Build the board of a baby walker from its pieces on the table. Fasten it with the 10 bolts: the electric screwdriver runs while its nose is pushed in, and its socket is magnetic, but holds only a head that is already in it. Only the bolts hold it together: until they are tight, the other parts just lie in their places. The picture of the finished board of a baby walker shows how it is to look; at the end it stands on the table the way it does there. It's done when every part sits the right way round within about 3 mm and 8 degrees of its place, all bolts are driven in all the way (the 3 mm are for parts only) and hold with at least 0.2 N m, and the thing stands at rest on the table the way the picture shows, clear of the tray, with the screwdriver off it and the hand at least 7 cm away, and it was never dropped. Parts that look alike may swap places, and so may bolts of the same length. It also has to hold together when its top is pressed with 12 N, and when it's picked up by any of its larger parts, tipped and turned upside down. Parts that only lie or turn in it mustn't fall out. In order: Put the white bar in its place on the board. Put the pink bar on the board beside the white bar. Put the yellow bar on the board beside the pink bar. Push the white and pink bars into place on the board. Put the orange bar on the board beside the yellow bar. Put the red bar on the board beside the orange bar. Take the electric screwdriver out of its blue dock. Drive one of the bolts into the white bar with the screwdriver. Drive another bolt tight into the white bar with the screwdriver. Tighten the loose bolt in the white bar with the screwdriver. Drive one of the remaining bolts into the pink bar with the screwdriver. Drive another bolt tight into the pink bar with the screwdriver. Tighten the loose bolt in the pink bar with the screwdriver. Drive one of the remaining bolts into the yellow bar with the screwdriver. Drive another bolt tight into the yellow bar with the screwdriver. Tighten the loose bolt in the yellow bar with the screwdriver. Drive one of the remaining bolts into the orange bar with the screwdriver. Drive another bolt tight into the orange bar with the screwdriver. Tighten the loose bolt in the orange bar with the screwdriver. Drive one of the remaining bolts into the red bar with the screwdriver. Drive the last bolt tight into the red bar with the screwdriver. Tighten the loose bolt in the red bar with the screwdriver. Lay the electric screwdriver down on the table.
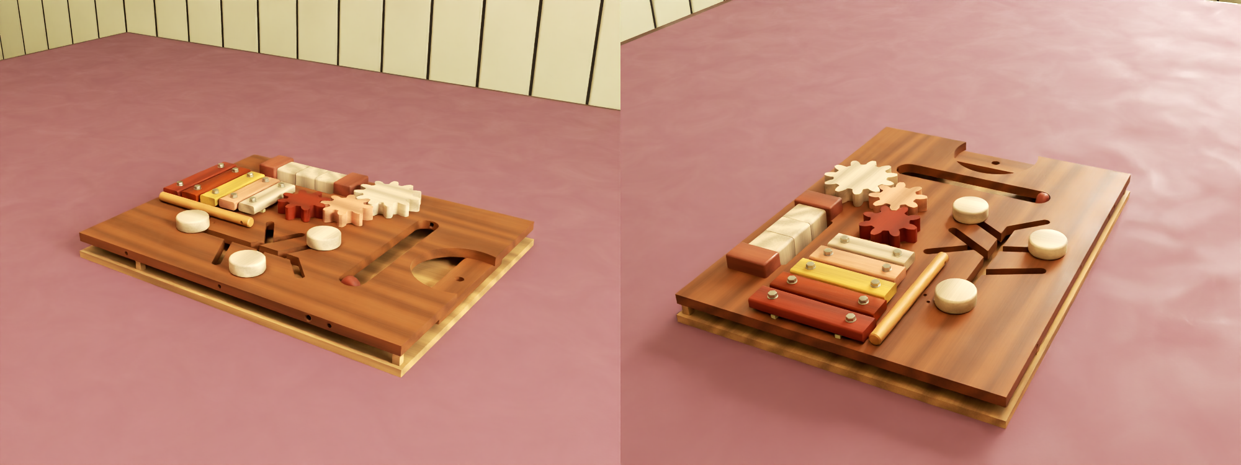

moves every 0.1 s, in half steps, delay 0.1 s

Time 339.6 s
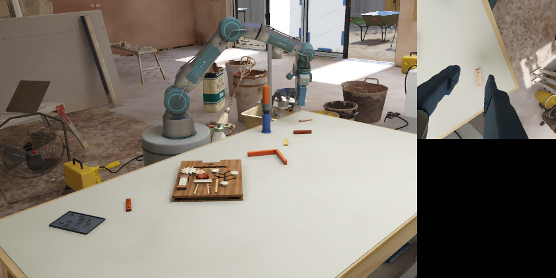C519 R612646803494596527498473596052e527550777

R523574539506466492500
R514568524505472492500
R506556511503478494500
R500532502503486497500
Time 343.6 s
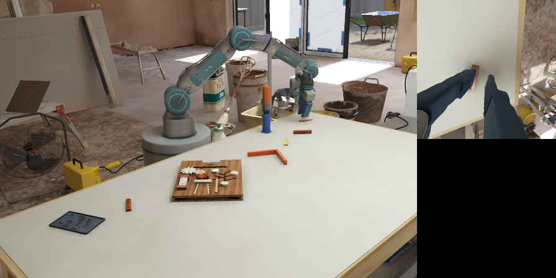C519 R614663806491595529472470591024e535559779

R490528486498498499500
R495522494
R497512497
R498504499500500500495
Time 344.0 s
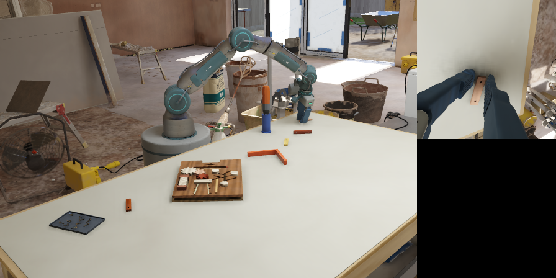C519 R612670803491596528471471591024e536560777

R497506501
hold
R495508503
R495506503
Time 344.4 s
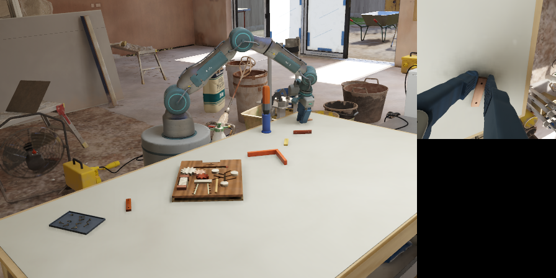C519 R612670802491596527471471591018e536560777

hold
hold
R495506503502500501500
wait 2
R495508503
R495510503
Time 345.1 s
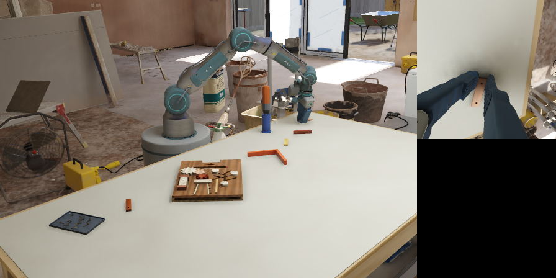C519 R612670802492596527471471591017e536560777

hold
R494510505502500501496
hold
R494510505502500501495
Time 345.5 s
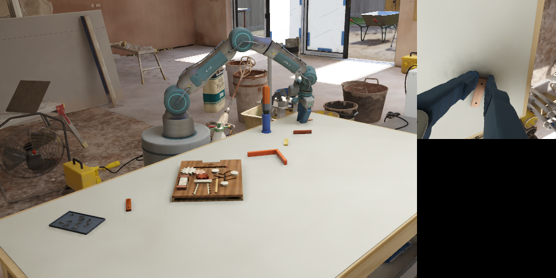C519 R612671802492596527471472591017e536560777

hold
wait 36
R494508505
R494504505
R494494505501502503500
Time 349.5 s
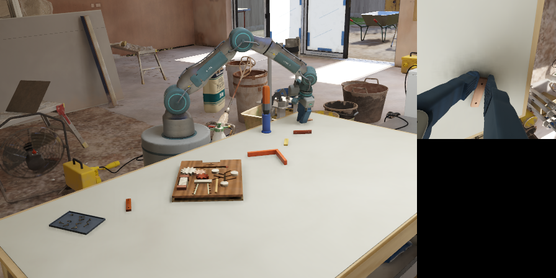C519 R612671802492596528471471591016e536560777

R494480505505504506500
R499464497508510509500
R502452488512516514500
R505454483517522519500
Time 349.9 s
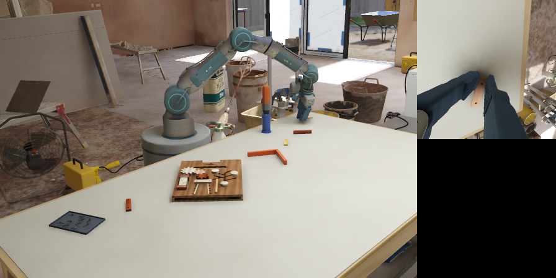C519 R612665802487593534480464591016e536560775

R508460477519524523500
R510466471518524524500
R509468469519522523500
R510470469520522522500
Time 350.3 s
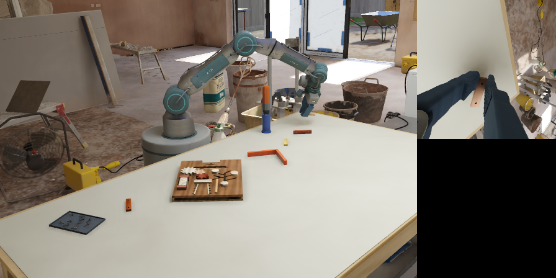C519 R614657796479585549503451587016e540565767

R511474467518524524500
R512476467519524523500
R510478466518524522500
R511480466519524524500
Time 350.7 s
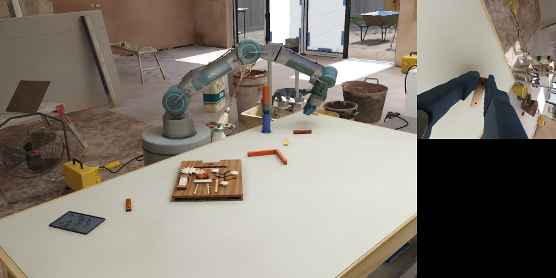C519 R617653790476575562524443579016e544570761

R510482465519524523500
R511484465518524522500
R510484465519524522500
R511486466518524524500
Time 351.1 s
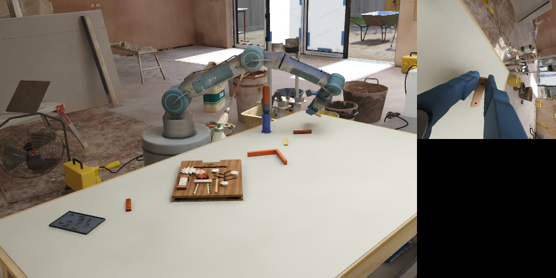C519 R620649782476562575547440565016e547578753

R512486465519524523500
R511486467519524522500
R510486465518524522500
R511488464518524522500
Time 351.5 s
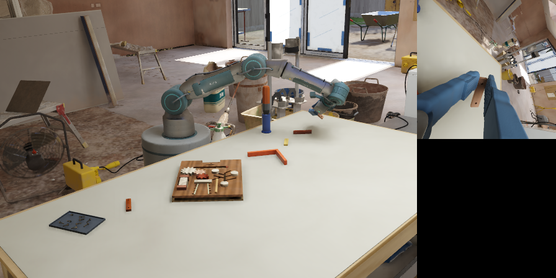C519 R623646773482545587570443544016e548587743

R510490465519524521500
R509490465518524521500
R511490464517524524500
R512490465518524523500
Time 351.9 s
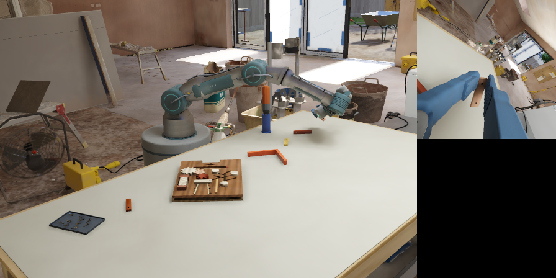C519 R626645765492531595585452523016e548592736

R512492467518524523500
R509496467519524522500
R509498464518524520500
R510498466517524520500
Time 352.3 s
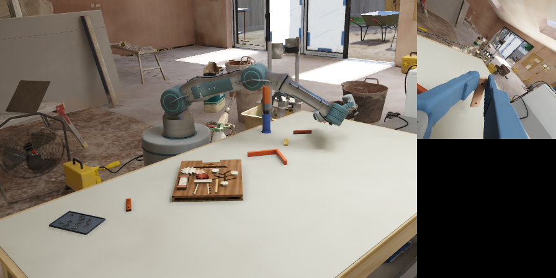C519 R629644758505517598594465501016e547594730

R509502466516524523500
R509506467517524523500
R509512469518524522500
R509518473518524522500
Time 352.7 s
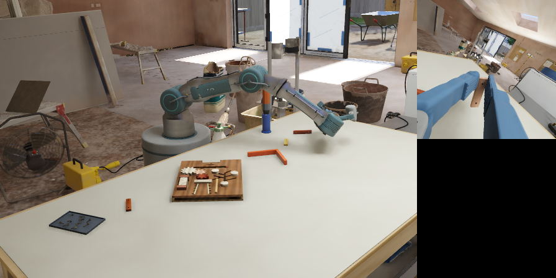C519 R632646750521507598597483481016e545595725

R506526480517524522500
R501528487515520519500
R498528494509514510500
R497520499503506505500
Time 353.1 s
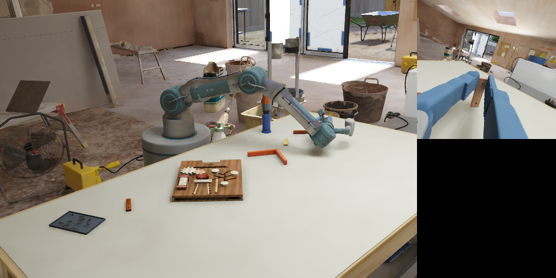C519 R633652747533500594594498467016e544596723

R498508500
hold
R496496500500500500500
hold
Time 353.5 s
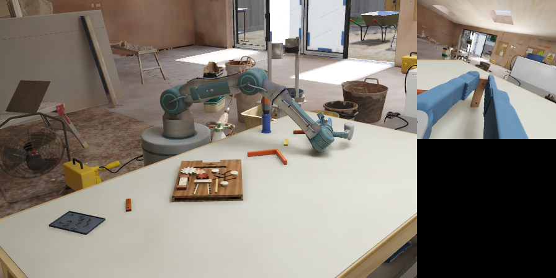C519 R633654747535500594594500465016e544597723

hold
R498498502
hold
R498500500
hold
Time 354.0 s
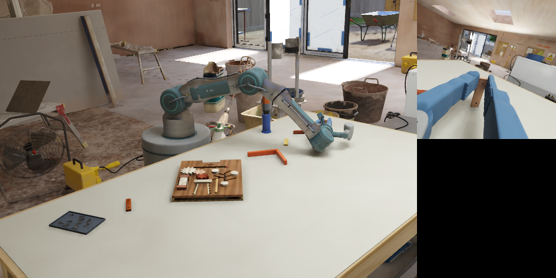C519 R633654747535500594594500465016e544597723

R498500500
hold
R498500500
hold
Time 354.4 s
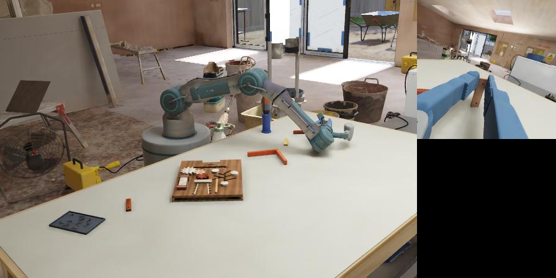C519 R633655747535500594594500465016e544598723

R498500498
R498500500
hold
R498496500
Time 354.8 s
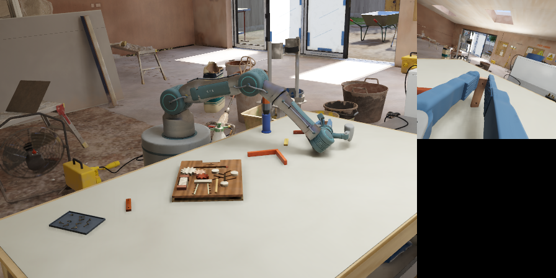C519 R633655747535500594594500465016e544598723

R498496502
hold
R496496501
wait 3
R498498500500500500515
R498498500500500500514
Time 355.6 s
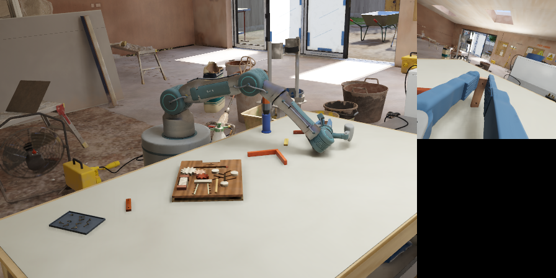C519 R633655747535500594594500465016e544598723

hold
hold
hold
R500496498
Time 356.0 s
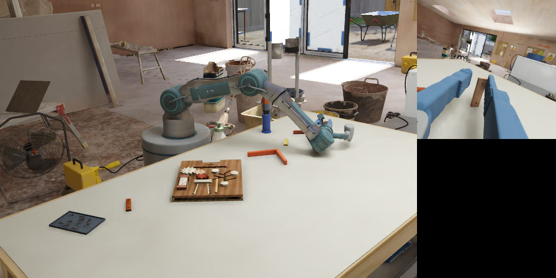C519 R633655747535500594594500465030e544598723

R502494494
R502492482
R499490471500500500504
R498488464
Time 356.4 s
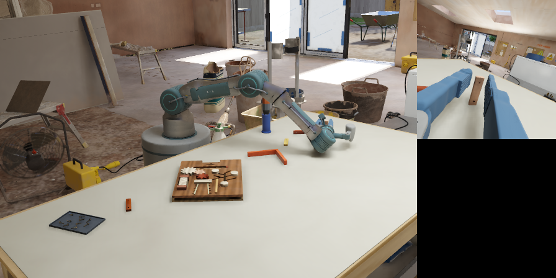C519 R634655744535500594594500465030e544599722

R501488464498500499500
R496488476488500500500
R497488492476498500500
R498486502466498500500
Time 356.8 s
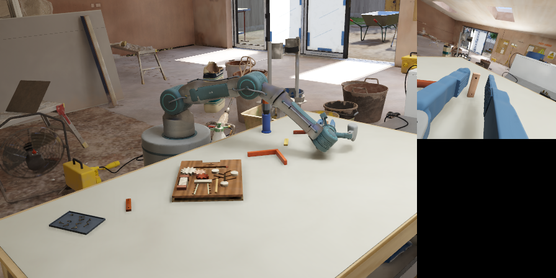C519 R634653738534508594594497466034e542598720

R498488504464498502500
R498486504462496503500
R498488504462496503500
R500488504462496501500
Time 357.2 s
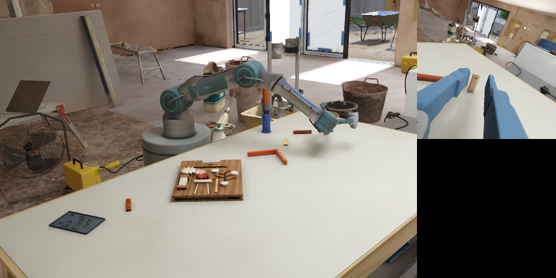C519 R634651739531534589595490470034e540586724

R498488506462498501500
R498486506462498503500
R498486506462496503500
R498490506462496501500
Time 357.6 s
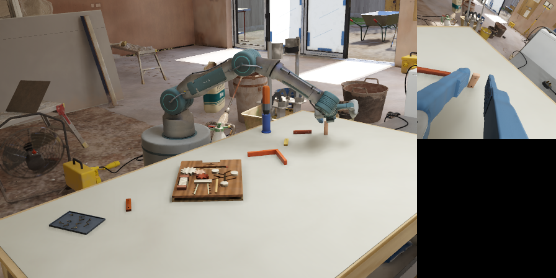C519 R634649740529554579596485475034e538577728

R498490508462496501500
R498490508462498503500
R498490508462498503500
R498492508462496503500
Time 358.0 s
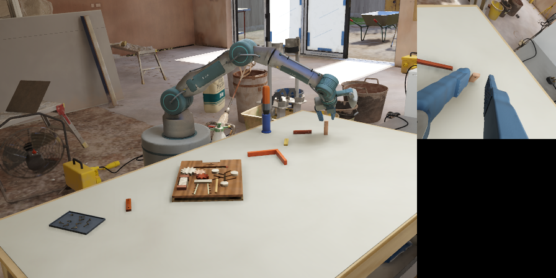C519 R635648742526576559596480483034e535566738

R498490508462496503500
R498492510462498502500
R498492510462498502500
R498494510462496502500
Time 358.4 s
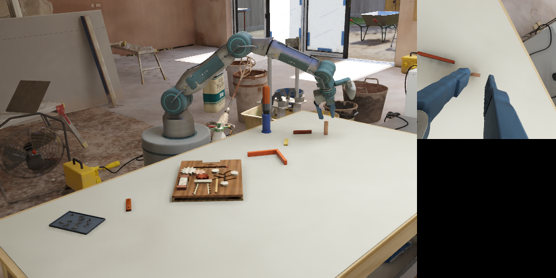C519 R635647744524589539597478490034e533561745

R498494510462496502500
R498496510462496502500
R498494510462498502500
R498496510462498501500
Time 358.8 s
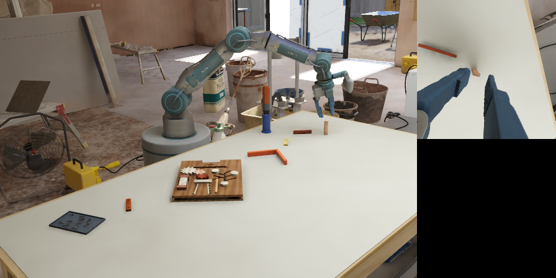C519 R635646746521597511598479500034e532556756

R498496510462496501500
R498496510462496503500
R496498512462498503500
R497502512462498502500
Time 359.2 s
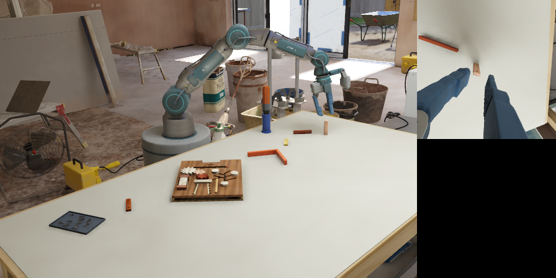C519 R635647748520597484598481508034e532555765

R498500510464496502500
R498502508464496502500
R497502508462498502500
R497502510462498501500
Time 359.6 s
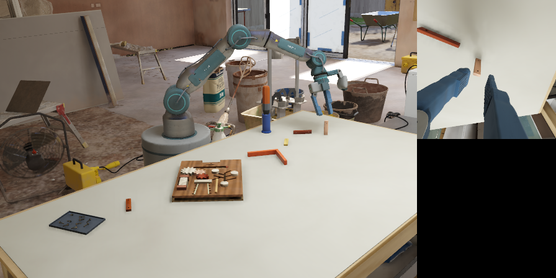C519 R635648750519589459598486515034e534557773

R497502510462496501500
R495502508462496503500
R497504508462498502500
R497506506464498502500
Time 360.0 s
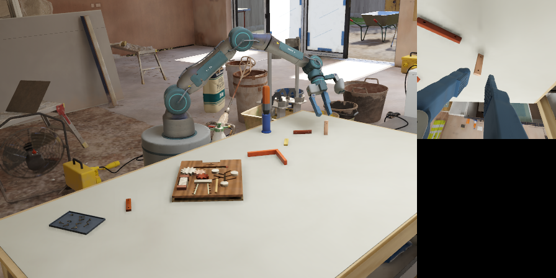C519 R635649752519575437598493520034e537561781

R497504506464496501500
R497502506464496500500
R497502506469498501500
R497502504482498500500
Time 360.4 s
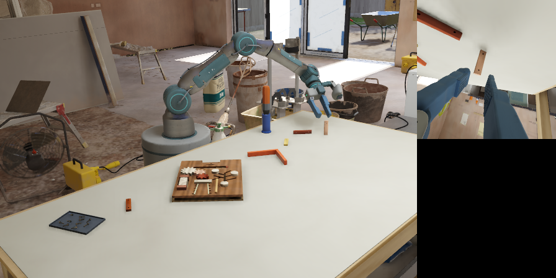C519 R635650753520557420597499523034e540567788

hold
R496496499498500500500
hold
hold
hold
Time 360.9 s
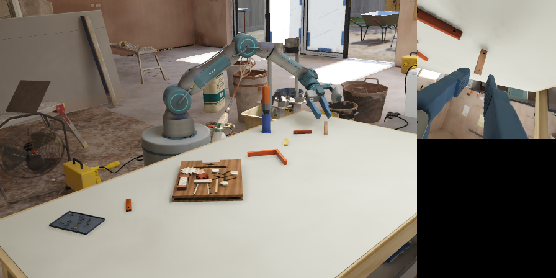C519 R635651753520555419597500524034e541568788

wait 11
R499500498500500500494
R497514489
R495530480500502500500
R492538475
R491538475
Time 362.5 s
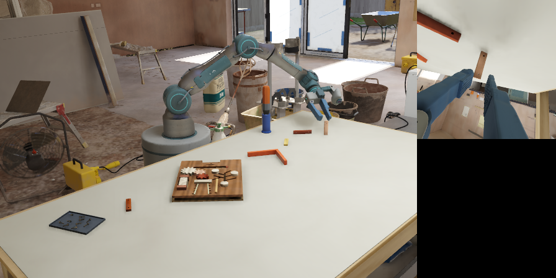C519 R634655750519555418597500523028e543571787

R493532478498500500500
R493526484498500500496
R496514493
R494502499500500500496
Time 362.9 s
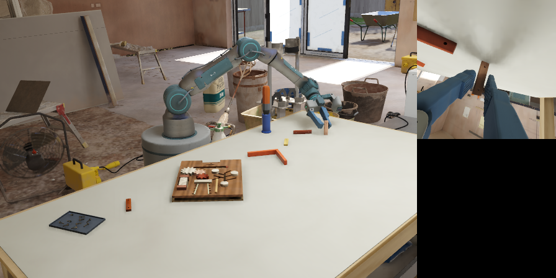C519 R633662746519554418597500523024e544573786

hold
R496496501
R496496499500500498493
hold
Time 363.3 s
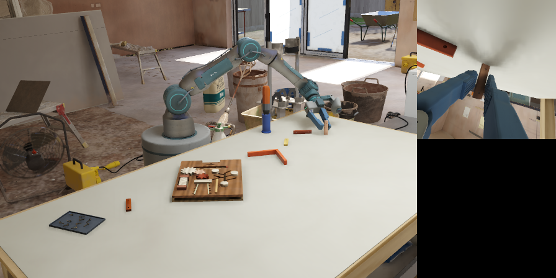C519 R633663746519554418597500523017e544572786

hold
hold
R498498502500500500494
hold
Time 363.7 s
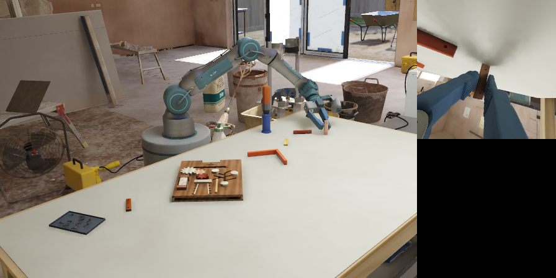C519 R633663746519554418597500523017e544572786

hold
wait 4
R496488499502502500500
R495468497503506503500
R486448489509510506500
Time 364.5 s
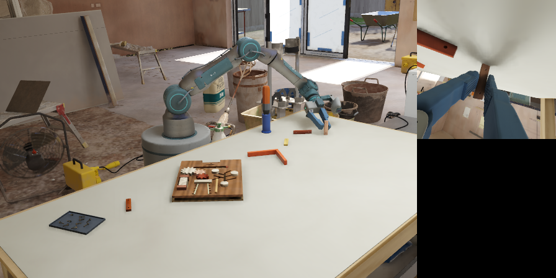C519 R633662746519554418598500522017e544572786

R469438473514518509500
R452440455520526512500
R438456441524528513500
R430470434524528512500
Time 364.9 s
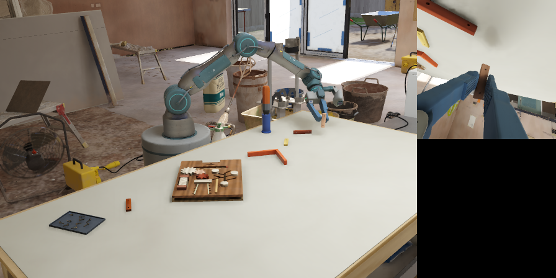C519 R627651741505563422599505510017e540566781

R426480430525528509500
R425488428527528507500
R422496426528528506500
R421498425528528504500
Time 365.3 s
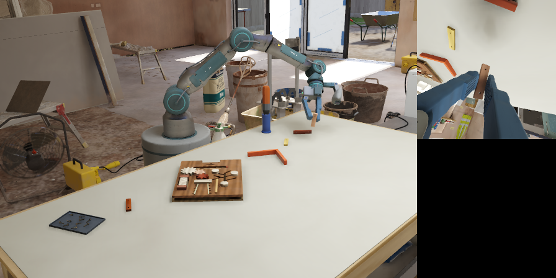C519 R610647724484578439599512490017e533556765

R420498429526528501500
R420496428526528498500
R420498426528526496500
R420500425527526493500
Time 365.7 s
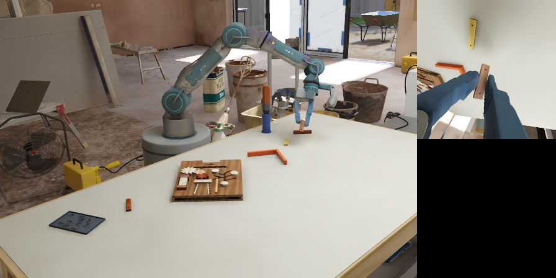C519 R596647710475587457596515475017e527552756

R420500426525526492500
R421500427524526489500
R423502427523526488500
R423502425520524486500
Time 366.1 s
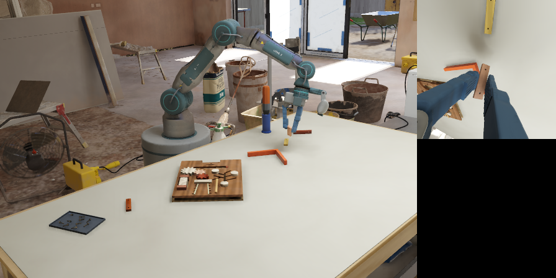C519 R577648692475595483589516458017e515546740

R423502427519524485500
R423500427516526483500
R422500427515526482500
R422502427514526481500
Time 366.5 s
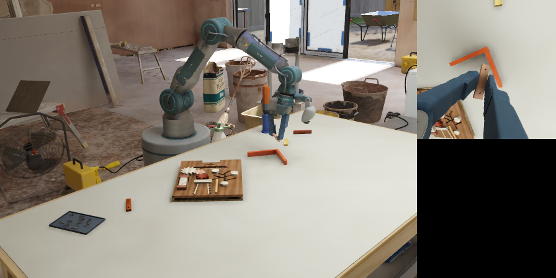C519 R561649676486599501582512443017e503543730

R421502427512526479500
R422502427508526478500
R423502427507526478500
R422502428506526477500
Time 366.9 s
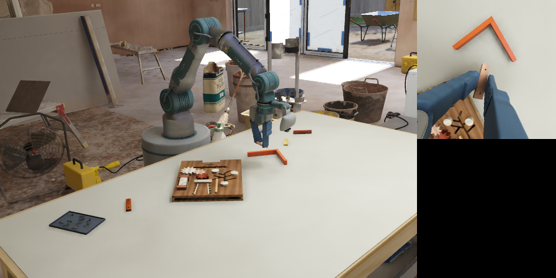C519 R547650662501600510572506431017e494542723

R423502427505526477500
R424502429501528477500
R423502427500528477500
R423500426498528479500
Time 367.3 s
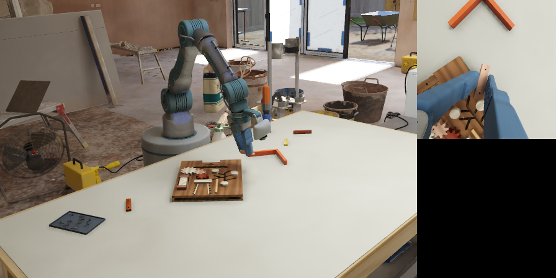C519 R528651644522597511555497417017e480543713

R423502424495530478500
R422502427494530478500
R422502429491530478500
R423500428489532480500
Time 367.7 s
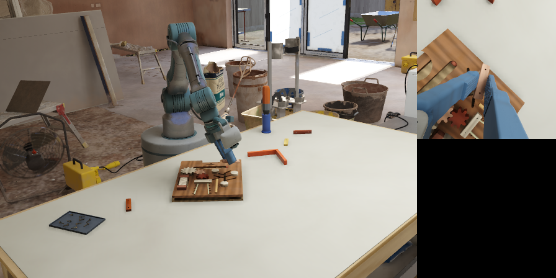C519 R511651627540592502534487407017e468546707

R422500427488532482500
R423502429487532483500
R428512433488532484500
R441522446489528487500
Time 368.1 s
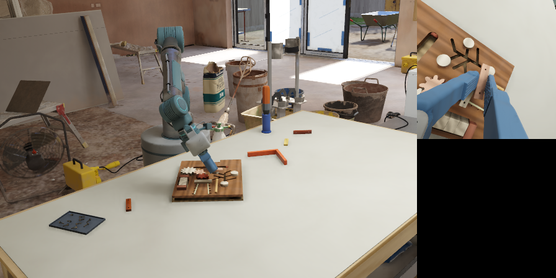C519 R494653611551584484509476403017e459549702

R464532466489520492500
R484532485492514497500
R496516497
hold
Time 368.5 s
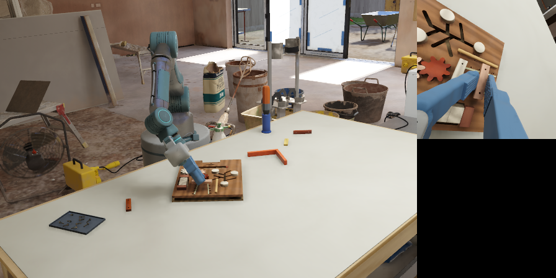C519 R487659604553580472494471405017e456552700

hold
hold
R500498502
hold
hold
